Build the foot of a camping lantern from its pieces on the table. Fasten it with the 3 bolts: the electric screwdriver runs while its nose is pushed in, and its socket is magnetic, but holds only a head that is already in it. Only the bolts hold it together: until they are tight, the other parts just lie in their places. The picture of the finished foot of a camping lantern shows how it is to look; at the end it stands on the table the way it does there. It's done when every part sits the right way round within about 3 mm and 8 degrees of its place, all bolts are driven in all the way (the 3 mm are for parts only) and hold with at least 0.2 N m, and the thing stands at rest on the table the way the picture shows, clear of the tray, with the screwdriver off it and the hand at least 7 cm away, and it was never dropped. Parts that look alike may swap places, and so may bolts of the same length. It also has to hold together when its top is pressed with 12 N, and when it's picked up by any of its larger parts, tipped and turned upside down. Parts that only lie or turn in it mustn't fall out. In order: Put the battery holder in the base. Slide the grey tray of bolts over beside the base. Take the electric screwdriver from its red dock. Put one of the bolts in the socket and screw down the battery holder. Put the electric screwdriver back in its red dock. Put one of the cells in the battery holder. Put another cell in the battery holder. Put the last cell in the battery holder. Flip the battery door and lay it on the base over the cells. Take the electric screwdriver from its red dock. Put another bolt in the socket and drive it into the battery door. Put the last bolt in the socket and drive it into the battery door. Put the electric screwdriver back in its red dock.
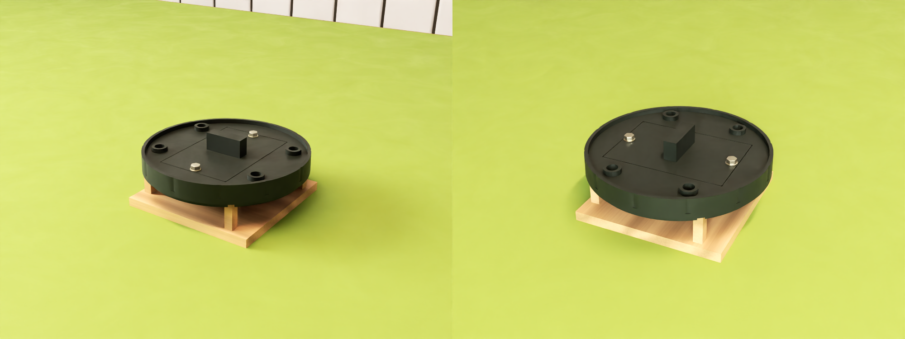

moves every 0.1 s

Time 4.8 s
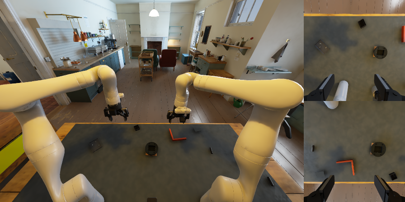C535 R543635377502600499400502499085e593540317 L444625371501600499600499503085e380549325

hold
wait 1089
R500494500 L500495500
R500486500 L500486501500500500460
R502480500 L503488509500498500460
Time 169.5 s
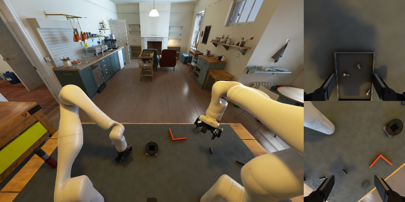C535 R582635353501600498428502570085e575535276 L444711353501600501570499571078e397568360

L503493499
L509488496
L522489491
L535491485500501500500e532499505
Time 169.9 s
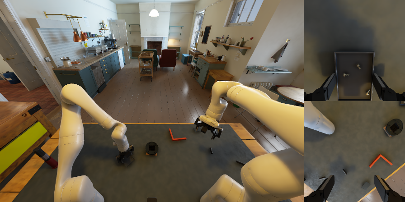C535 R582635352501600498428502570085e575535276 L449709351501600501570499571078e400566359

L542494481
L543496480500502500500
L544498479500502499500
L544497480
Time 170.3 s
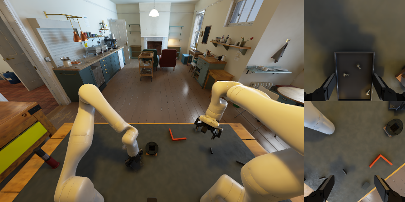C535 R582635352501600498428502570085e575535276 L469708342501600501572499570078e420568362

L543497480
L542497482500501500500
L537497485
L531497488500501499500e526509501
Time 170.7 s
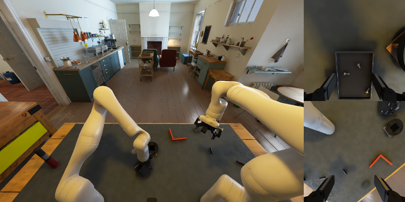C535 R582635352501600498428502570085e575535276 L484708335500600501572499569078e437570361

L523498493
L517498495
L511498499
L511498498
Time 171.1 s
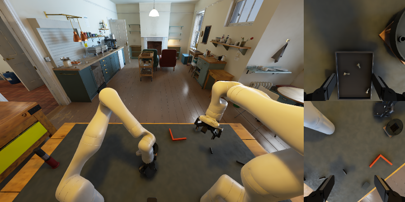C535 R582635352501600498428502570085e575535276 L492708333501600501572499569078e443573362

L518498499
L526497499
L527497500
L524497501
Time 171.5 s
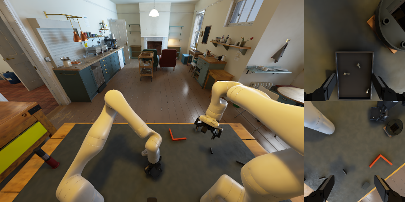C535 R582635353501600498428502570085e575535276 L502708333501600501572499569078e450575362

L517498502
L512498502
L511497503
L515497504
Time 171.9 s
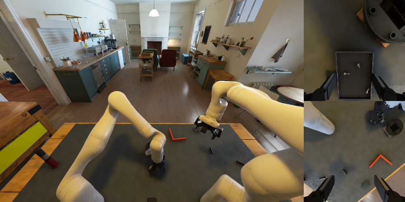C535 R582635352501600498428502570085e575535276 L507708333501600501572499569078e453578362

L522497507
L526498510
L523497510
L516498508
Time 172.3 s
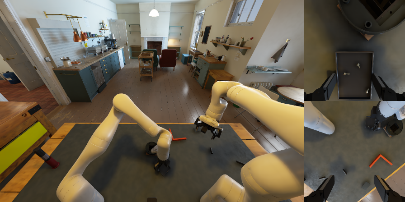C535 R582635352501600498428502570085e575535276 L517708337501600500573499569078e458582362

L510497507
L509497507
L513497510
L519497517
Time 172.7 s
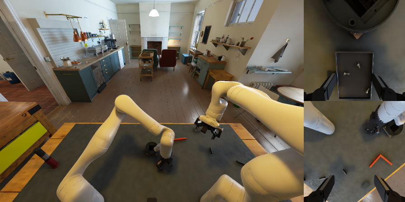C535 R582635352501600499428502570085e575535276 L522708341501600501573499569078e460584363

L525496526
L528496533e509521509
L529497537
L526498537
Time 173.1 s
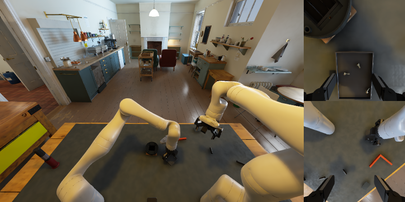C535 R582635352501600499428502570085e575535276 L534708355501600500573499569078e464592366

L522498533
L517498525
L512501515
L507504508
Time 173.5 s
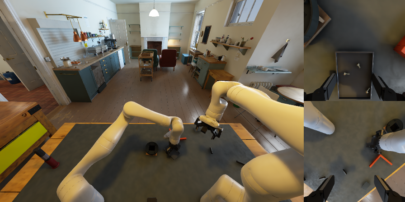C535 R582635352501600499428502570085e575535276 L540708364501600500572499569078e467598367

L503506503
L501506501500500500514
L501504500
L500504500500500500500
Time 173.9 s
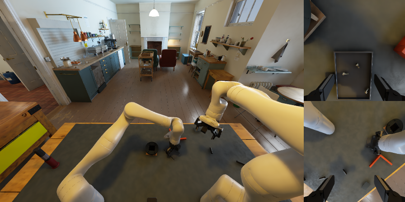C535 R582635353501600499428502570085e575535276 L541711365501600501572499569085e469600367

hold
hold
hold
hold
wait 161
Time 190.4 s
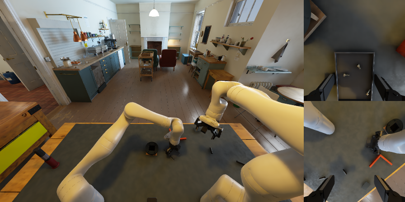C535 R582635353501600499428502570085e575535276 L541711365501600501573499569085e469600367

L500493500
R500499500 L500483500
R499493500 L501469500
R498485501500500500460 L499461500500500500471
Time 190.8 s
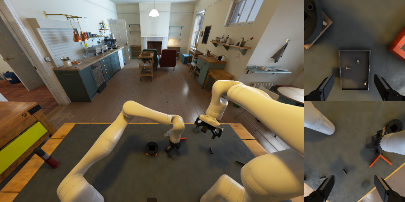C535 R582633352501600499428502570085e575535275 L540703365501600501573499569085e467596366

R490493503500502499460 L488458501500499500500e482476497
R480509506500504499460 L474462502
R475525507500504499500 L460473503500498500500
R476534507501504500460 L453482501499497500500
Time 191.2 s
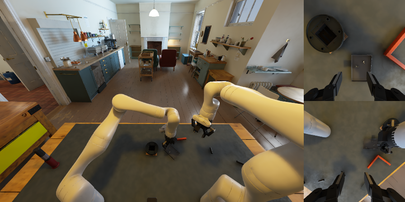C535 R575636355502600498432503573047e579534278 L531689365502600501572498570056e456584365

R478536507501504500460 L447487503499497501500
R479534506501504500500 L446488502499497501500e451478501
R480532505501504500500 L446487502500497500500
R481531505501503499500 L446487502500497500500
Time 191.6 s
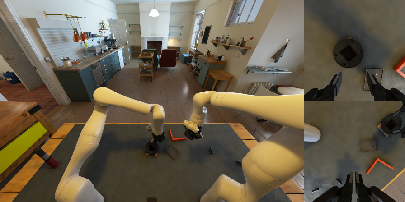C535 R566653357503600498437503578005e588534291 L506683366501600502568498573056e436574365

R480531506501503499500 L446487502499497501500
R480531506502503500500 L445487501499497501500e450483489
R480532506502504500500 L445487502499497500500
R479533506501504500500 L447487502499497500500
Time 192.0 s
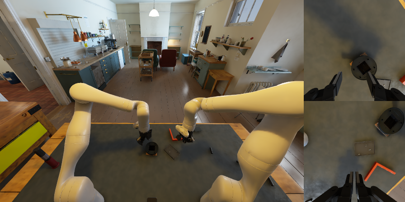C535 R558664360504600500441503580005e593537307 L485678367501600501565498576056e414565359

R477535506501504500500 L447487501
R476536507501504500500 L447488500500498501500
R475538508501504499500 L446489499500497501500e454488473
R475540507502504499500 L446488499499497501500
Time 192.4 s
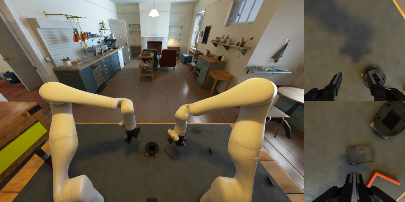C535 R547682363505600499446503584005e588544327 L460672367501600502562498578056e394558348

R477541506502504500500 L446488498499497500500
R481539505501504500500 L447488497499497500500
R487535504501503500500 L446488496499497501500
R491530502 L446488496499497501500e462498462
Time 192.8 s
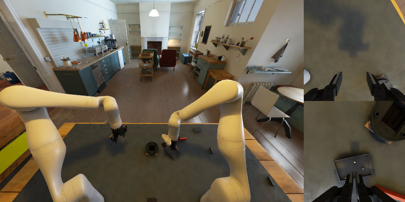C535 R540696365505600500451503587005e577552343 L440667365501600501559499581056e376555332

R497523500 L447488495500497500500
R499516500501500500500 L446490493500497500500
R500508501 L447489493499497501500
L447489492499497501500e469508462
